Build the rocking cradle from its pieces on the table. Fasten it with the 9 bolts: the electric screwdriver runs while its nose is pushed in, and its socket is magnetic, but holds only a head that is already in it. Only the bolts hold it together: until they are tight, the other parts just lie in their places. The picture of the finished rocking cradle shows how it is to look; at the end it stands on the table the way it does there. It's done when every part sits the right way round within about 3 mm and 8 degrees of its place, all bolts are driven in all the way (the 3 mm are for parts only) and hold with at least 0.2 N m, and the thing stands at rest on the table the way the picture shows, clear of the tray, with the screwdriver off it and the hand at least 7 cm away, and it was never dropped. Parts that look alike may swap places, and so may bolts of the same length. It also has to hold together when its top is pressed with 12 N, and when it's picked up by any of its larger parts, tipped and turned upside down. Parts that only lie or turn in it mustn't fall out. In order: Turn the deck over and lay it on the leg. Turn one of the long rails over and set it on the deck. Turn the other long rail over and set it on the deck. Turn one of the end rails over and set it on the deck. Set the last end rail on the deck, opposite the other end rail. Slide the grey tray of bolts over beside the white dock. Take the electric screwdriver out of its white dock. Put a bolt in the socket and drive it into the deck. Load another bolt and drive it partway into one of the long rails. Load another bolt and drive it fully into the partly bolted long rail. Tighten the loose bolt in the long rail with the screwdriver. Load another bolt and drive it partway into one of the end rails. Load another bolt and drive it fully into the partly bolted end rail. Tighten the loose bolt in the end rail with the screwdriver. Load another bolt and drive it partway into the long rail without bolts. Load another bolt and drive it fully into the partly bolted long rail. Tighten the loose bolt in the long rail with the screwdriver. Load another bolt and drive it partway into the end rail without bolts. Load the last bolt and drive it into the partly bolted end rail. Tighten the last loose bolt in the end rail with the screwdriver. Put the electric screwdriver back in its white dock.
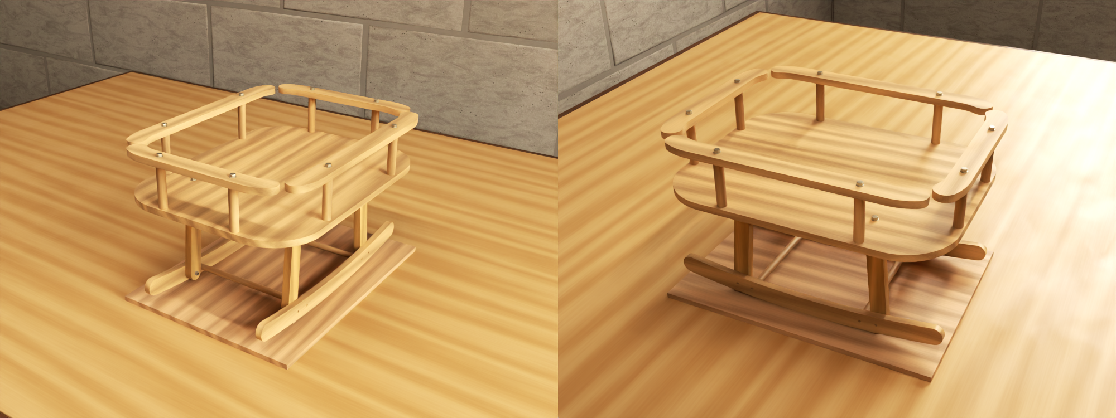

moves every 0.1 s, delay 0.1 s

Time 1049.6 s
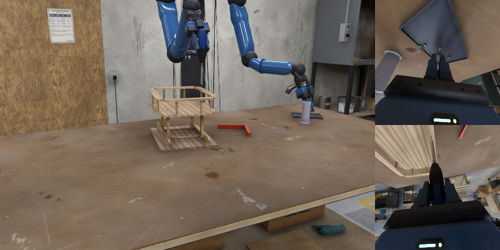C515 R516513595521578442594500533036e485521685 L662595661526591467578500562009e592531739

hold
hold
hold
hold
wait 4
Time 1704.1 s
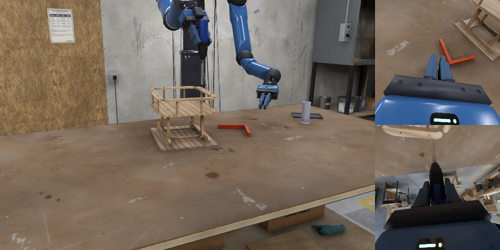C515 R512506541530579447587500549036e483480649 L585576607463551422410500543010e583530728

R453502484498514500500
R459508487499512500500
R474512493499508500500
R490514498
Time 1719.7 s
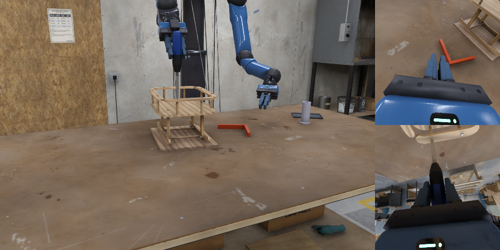C515 R492516534518578440595501530036e475480648 L585576607463551422410500543010e583530728

hold
hold
R500498501
R500497501
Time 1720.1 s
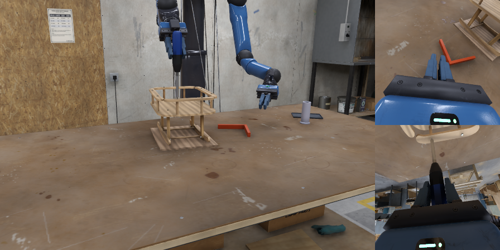C515 R492516534518578440595501530036e475480648 L585576607463551422410500543010e583530728

R500496501
hold
R499498500
hold
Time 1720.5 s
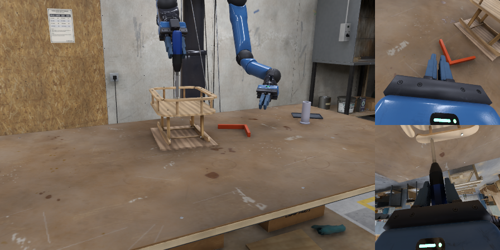C515 R492516533518578440595501530036e475480648 L585576607463551422410500543010e583530728

hold
R500498501
R500499501
hold
R499499501
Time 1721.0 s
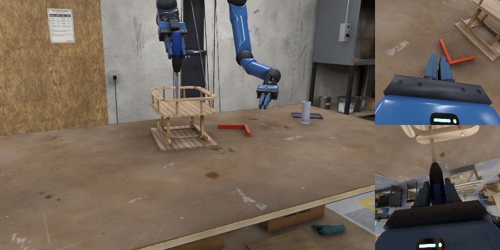C515 R492516533518578440595500530036e475480648 L585576607463551422410500543010e583530728

hold
hold
hold
hold
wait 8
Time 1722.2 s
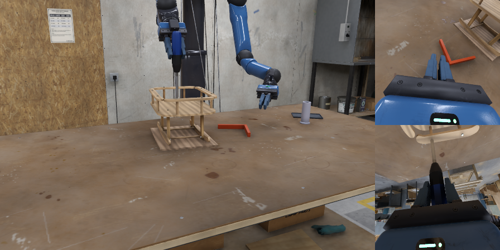C515 R492516534519578440595500530036e475480648 L585576607463551422410500543010e583530728

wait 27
R500499501
hold
R500500501
R500502501
R500503501
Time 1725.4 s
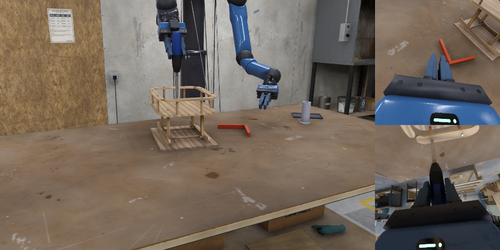C515 R492516534519578440595500530036e475480648 L585576607463551422410500543010e583530728

R500504501
R500505500
R500505500
R500505500
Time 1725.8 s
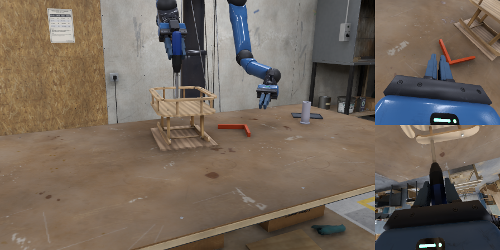C515 R492517534519578440595501530036e475480648 L585576607463551422410500543010e583530728

hold
hold
hold
hold
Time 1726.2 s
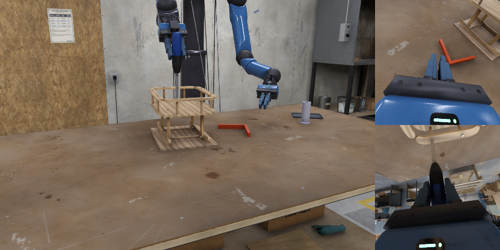C515 R492517534518577440595501530036e475480648 L585576607463551422410500543010e583530728

hold
R500505500
hold
hold
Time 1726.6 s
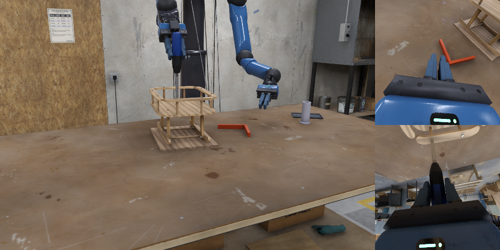C515 R492517534518578440595501530036e475480648 L585576607463551422410500543010e583530728

hold
R500505500
hold
hold
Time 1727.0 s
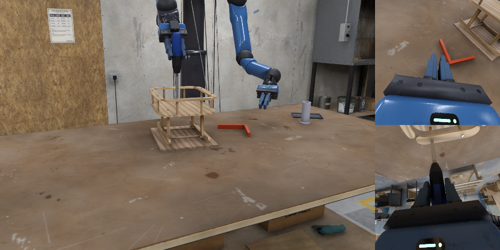C515 R492517534518578440595501530036e475480648 L585576607463551422410500543010e583530728

R500505499
hold
hold
R500505500
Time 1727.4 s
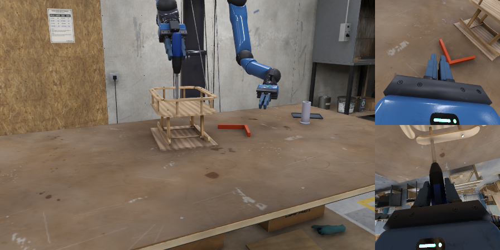C515 R492517534518578440595501530036e475480648 L585576607463551422410500543010e583530728

hold
hold
hold
hold
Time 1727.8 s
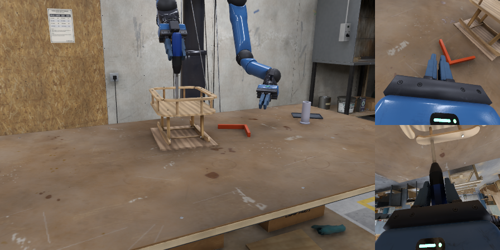C515 R492517534518578440595501530036e475480648 L585576607463551422410500543010e583530728

R500505500
hold
hold
hold
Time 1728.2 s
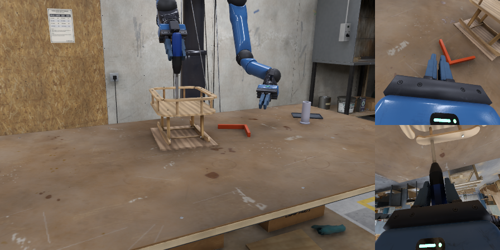C515 R492517534518578440595501530036e475480648 L585576607463551422410500543010e583530728

hold
R501505500
hold
hold
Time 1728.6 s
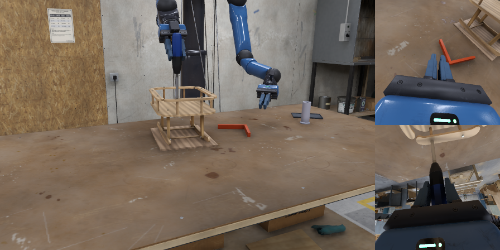C515 R492518534518578440595501530036e475480648 L585576607463551422410500543010e583530728

hold
hold
hold
hold
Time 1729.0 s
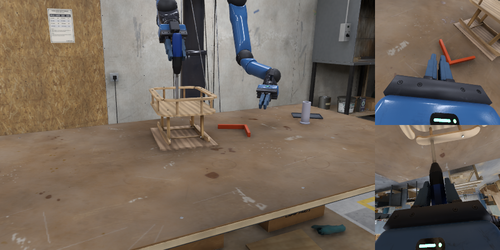C515 R492518534518578440595501530036e475480648 L585576607463551422410500543010e583530728

hold
R500505500
hold
hold
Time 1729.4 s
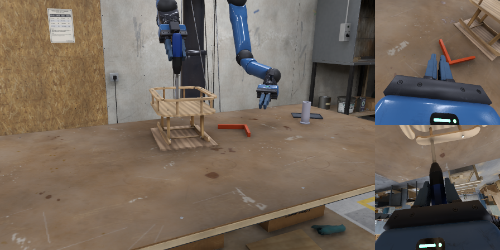C515 R492518534518578440595501530036e475480648 L585576607463551422410500543010e583530728

hold
hold
hold
hold
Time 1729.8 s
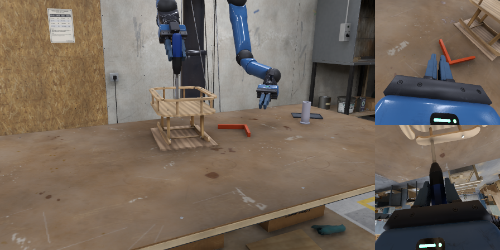C515 R492518534518578440595501530036e475480648 L585576607463551422410500543010e583530728

hold
hold
hold
hold
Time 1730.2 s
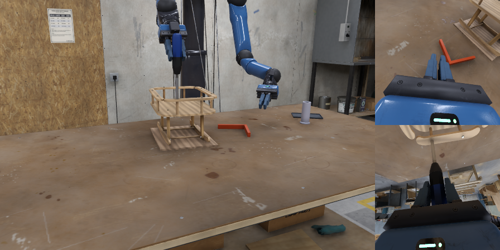C515 R492518534519578440595501530036e475480648 L585576607463551422410500543010e583530728

hold
hold
hold
hold
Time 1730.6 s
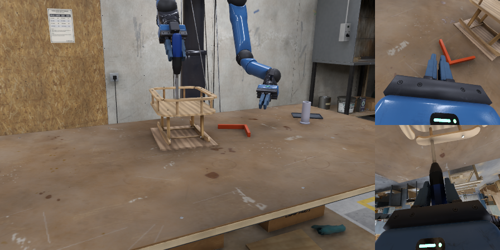C515 R492518534518578440595501530036e475480648 L585576607463551422410500543010e583530728

hold
hold
hold
hold
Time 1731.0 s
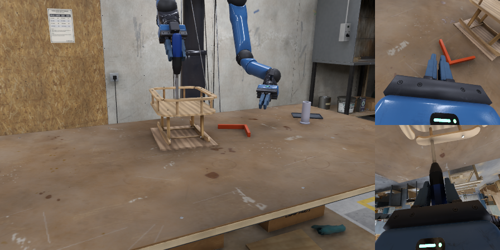C515 R492518534518578440595501530036e475480648 L585576607463551422410500543010e583530728

hold
hold
hold
hold
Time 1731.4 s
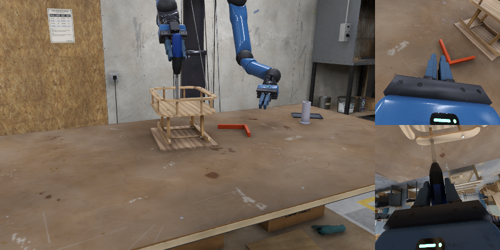C515 R492518534518578440595501530036e475480648 L585576607463551422410500543010e583530728

hold
hold
hold
hold
